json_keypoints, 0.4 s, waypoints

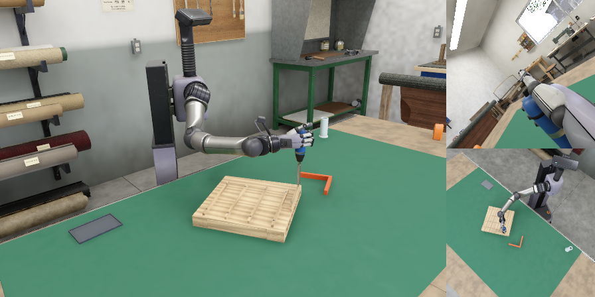R 410 -628 256, 81 57 11, 57 -82 2, 0, tips 56 79 67, 18 49 79, 4 46 77, -11 46 76. Base. Camera -26 -1727 654, 12 92 -37, 99 -14 -4
{"arm": {"points": [312.8, -696.7, 242.7, 404.6, -619.7, 255.6, 416.0, -636.1, 256.1], "thumb": [55.7, 79.5, 66.9], "index": [18.0, 49.0, 78.8], "middle": [4.0, 45.6, 77.4], "ring": [-10.7, 45.5, 75.8]}, "base": [0.0, 0.0, 0.000]}

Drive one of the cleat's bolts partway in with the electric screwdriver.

{"arm": {"points": [312.4, -696.4, 239.3, 404.1, -619.5, 252.4, 415.6, -635.9, 252.9], "thumb": [54.6, 80.5, 67.7], "index": [18.6, 48.5, 76.8], "middle": [4.3, 45.5, 74.5], "ring": [-10.5, 45.0, 74.1]}, "base": [-0.1, 0.0, 0.000]}
